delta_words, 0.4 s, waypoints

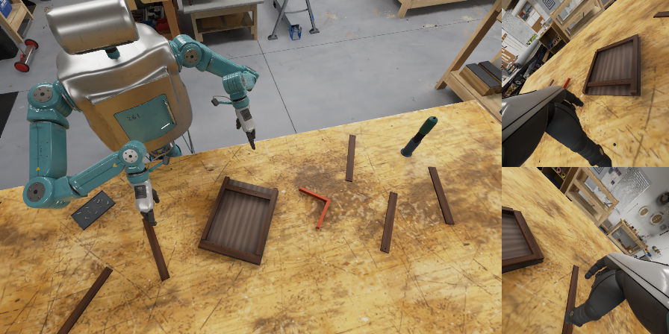R -343 805 345, -2 100 -2, 11 -2 -99, 47, tips 15 4 125, 16 87 123, 6 43 75. L -41 808 669, -5 100 8, -54 -10 84, 72, tips 15 12 123, 15 -105 124, 6 -43 75. Base. Camera 961, -2 84 54, 100 3 0

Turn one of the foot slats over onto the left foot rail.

R left 9 down 37 near 39 tipnear 2 cw 27 tipright 2 close 18t500512482i500488485m500500500 L right 0 open 1t500500500i500500500m500499500
